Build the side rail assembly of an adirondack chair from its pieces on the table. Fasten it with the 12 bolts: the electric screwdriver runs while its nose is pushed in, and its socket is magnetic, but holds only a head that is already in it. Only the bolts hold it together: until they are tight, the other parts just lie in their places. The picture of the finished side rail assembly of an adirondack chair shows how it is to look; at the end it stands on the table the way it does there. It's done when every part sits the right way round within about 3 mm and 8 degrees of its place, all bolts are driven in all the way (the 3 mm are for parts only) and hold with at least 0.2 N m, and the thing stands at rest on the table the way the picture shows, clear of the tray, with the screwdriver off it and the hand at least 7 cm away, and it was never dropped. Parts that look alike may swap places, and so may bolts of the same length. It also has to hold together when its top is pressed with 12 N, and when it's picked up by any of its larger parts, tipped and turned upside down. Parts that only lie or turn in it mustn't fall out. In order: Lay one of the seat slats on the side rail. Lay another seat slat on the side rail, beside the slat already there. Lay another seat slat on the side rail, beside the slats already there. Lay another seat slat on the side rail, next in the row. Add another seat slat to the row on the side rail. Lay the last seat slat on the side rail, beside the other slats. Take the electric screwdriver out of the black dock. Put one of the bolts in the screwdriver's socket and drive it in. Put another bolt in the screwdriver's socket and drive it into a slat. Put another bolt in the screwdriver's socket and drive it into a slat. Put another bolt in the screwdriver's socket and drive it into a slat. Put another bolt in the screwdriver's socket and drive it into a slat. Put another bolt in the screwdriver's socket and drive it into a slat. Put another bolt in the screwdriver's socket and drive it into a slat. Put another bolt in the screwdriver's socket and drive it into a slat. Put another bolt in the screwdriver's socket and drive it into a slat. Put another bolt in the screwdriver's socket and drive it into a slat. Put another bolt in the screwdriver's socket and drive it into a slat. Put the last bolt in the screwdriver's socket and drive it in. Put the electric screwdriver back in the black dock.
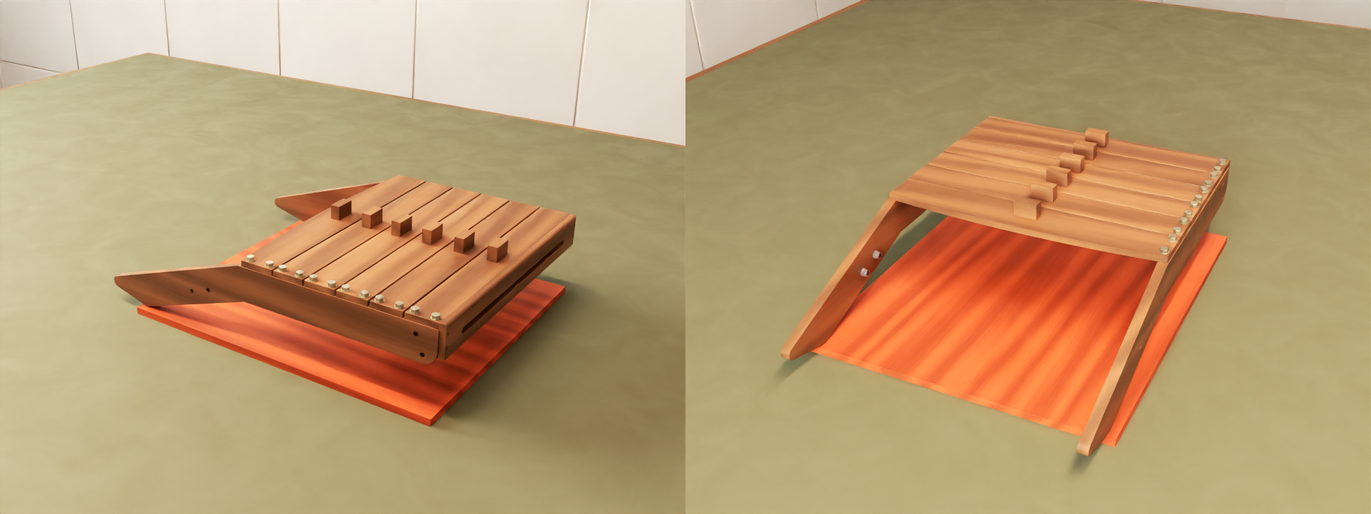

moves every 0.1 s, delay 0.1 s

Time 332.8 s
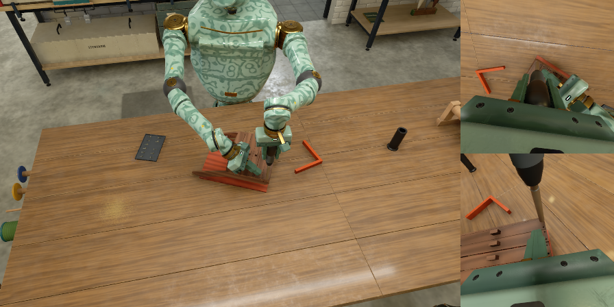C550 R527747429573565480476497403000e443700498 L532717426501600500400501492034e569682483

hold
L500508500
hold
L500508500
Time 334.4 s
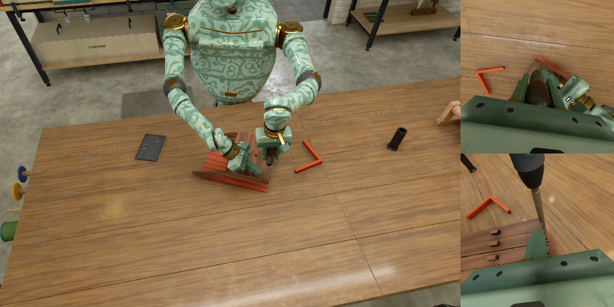C550 R527747429573565480476497403000e443700498 L532718426501600500400501492034e569683483

hold
L500508500
hold
hold
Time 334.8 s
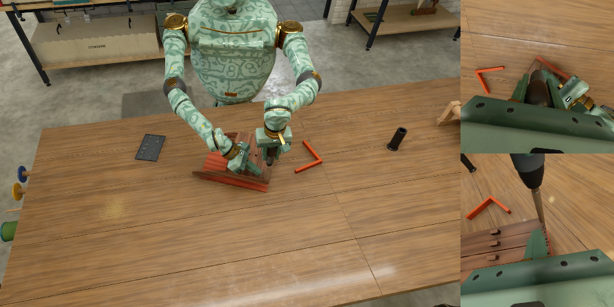C550 R527747429573565480476497403000e443700498 L532718426500600500400500491034e569683483

hold
hold
hold
hold
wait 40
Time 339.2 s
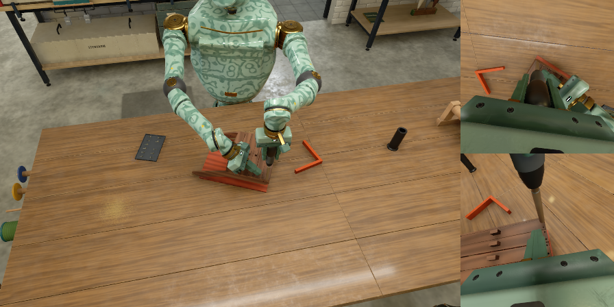C550 R527747429573565480476497403000e443700498 L532718426501600500400501492034e569683483

hold
hold
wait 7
L500507500
L500504500
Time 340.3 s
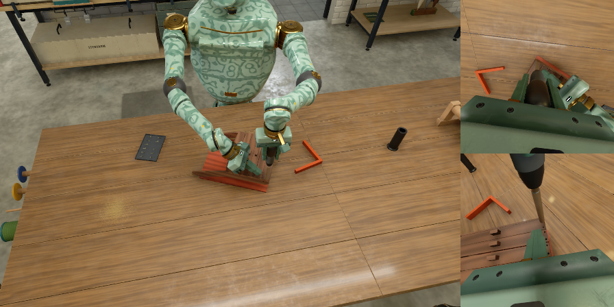C550 R527747429573565480476497403000e443700498 L532718426501600500400501492034e569683483

L500501501
L500497501
L500495501
L500494501
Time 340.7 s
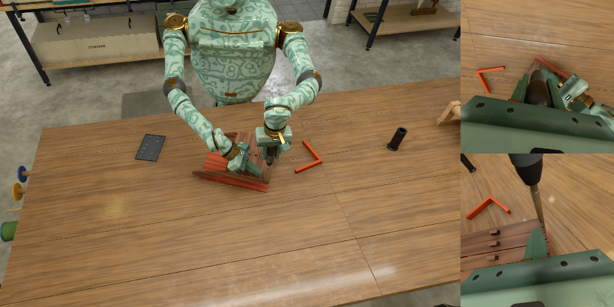C550 R527747428573565480476497403000e443700498 L532717426500600500400500492034e570682483

R499498501 L500490501
R496489503 L500485501
R490480505502501500500 L500483501
R481479509508506501500 L499483501
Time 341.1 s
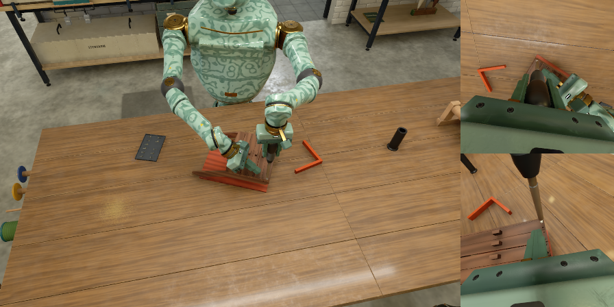C550 R526744429573565480476497403000e441699497 L533712426500600501400500492034e569680483

R472483514515513502500 L499485501
R462491517522520503500 L500491501
R455499519527524504500 L500496501
R452502520528527504500
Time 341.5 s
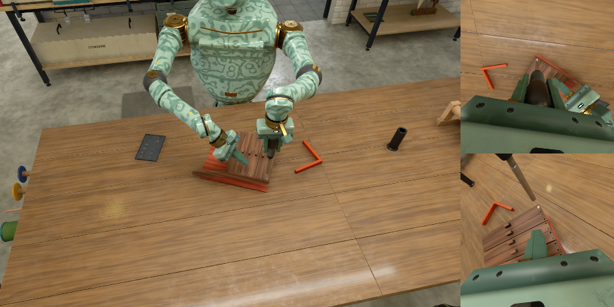C550 R511739435566573481453520414000e426692497 L532707426500600501400500492034e568676483

R452501522527529505500
R453501523526529505500
R453501523525530505500 L500499501
R452501521524531506500
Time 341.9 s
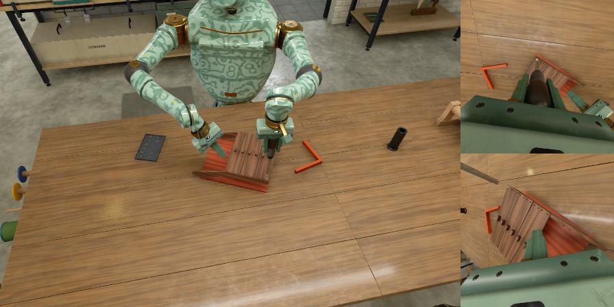C550 R490740445554583486422543456000e409684501 L532707426500600501400500492034e568676483

R451501520522532506500
R452501520521533507500
R452502520520534507500
R452502520518535507500
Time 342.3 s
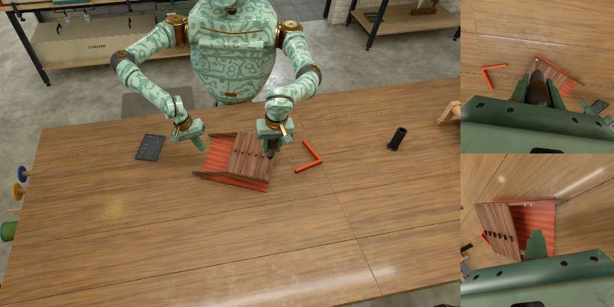C550 R469740454541591491410541513000e396678508 L532708426500600501400500492034e568676483

R451502521517535508500
R452504521515536508500
R453508521514537508514
R454512520513538509506e484494517
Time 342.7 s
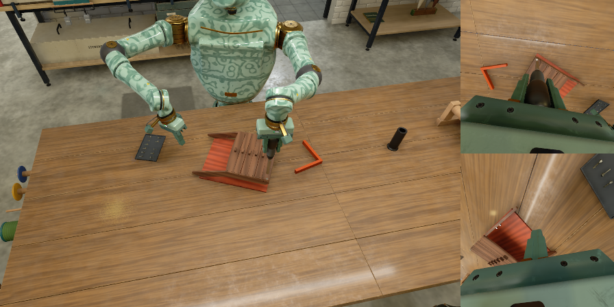C550 R447742463527596494430524567000e385674517 L532708426500600501400500492034e568676483

R455517519511539510508
R458522518509538510500
R462525516508536509504
R468523514506531508500
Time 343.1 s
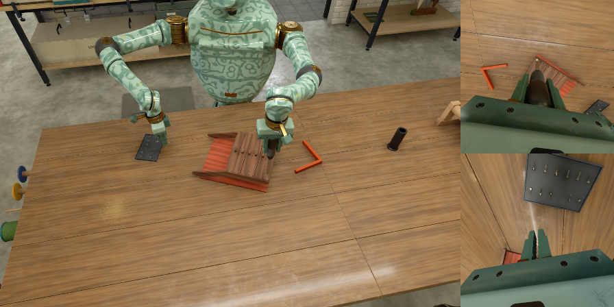C550 R429750471512599499477504597008e378674525 L532708426500600501400500492034e568676483

R475518510503524507500
R484512507502517506500
R490507506501510504500
R495504504500505502500
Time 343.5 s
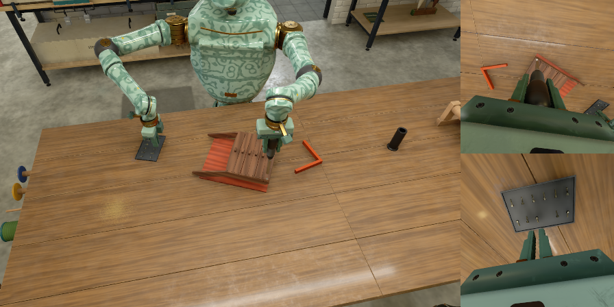C550 R419758475503600501511499599008e376677528 L532708426500600501400500492034e568676483

hold
hold
R501499500
hold
